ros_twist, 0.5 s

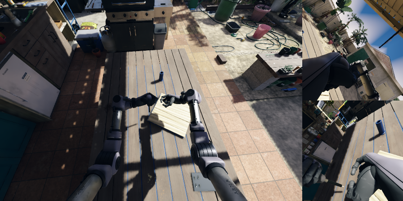R 587 -75 937, -43 83 -36, 87 28 -41, 5, tips 16 32 108, 22 61 110, 5 44 74, -11 40 66, -27 38 59. L 529 -39 1060, -55 -82 15, -83 55 -1, 0, tips 35 -62 103, 21 -36 70, 5 -35 69, -11 -32 64, -26 -32 57. Base. Head 0 60. Camera 226 0 1617, 50 0 -87, 0 -100 0

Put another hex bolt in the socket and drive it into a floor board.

right_twist: {linear: {x: 0.037, y: -0.029, z: -0.055}, angular: {x: -0.46, y: -0.46, z: 0.27}}
right_gripper: {position: 0.006}
right_thumb: {thumb_x: 0.000, thumb_y: 0.000, thumb_z: 0.000}
right_index: {index_x: 0.000, index_y: 0.000, index_z: 0.000}
right_middle: {middle_x: 0.000, middle_y: 0.000, middle_z: 0.000}
right_ring: {ring_x: 0.000, ring_y: 0.000, ring_z: 0.000}
right_little: {little_x: 0.000, little_y: 0.000, little_z: 0.000}
left_twist: {linear: {x: -0.027, y: -0.003, z: -0.137}, angular: {x: -0.01, y: -0.13, z: 0.00}}
left_gripper: {position: 0.000}
left_thumb: {thumb_x: 0.000, thumb_y: 0.000, thumb_z: 0.000}
left_index: {index_x: 0.000, index_y: 0.000, index_z: 0.000}
left_middle: {middle_x: 0.002, middle_y: 0.000, middle_z: 0.000}
left_ring: {ring_x: 0.000, ring_y: 0.000, ring_z: 0.000}
left_little: {little_x: 0.000, little_y: 0.000, little_z: 0.000}
cmd_vel: {linear: {x: 0.000, y: 0.000}, angular: {z: 0.000}}
head: {pan: 0.00, tilt: 0.00}
